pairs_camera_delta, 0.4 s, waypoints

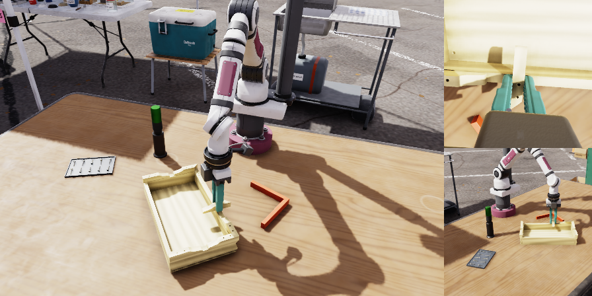R -12 150 895, -1 83 55, -37 -52 77, 13. Camera 688, 2 -83 -56

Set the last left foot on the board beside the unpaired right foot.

position x=-12 y=-44 z=+6 rotation rx=+0.0 ry=-18.7 rz=-12.6 grip=-13
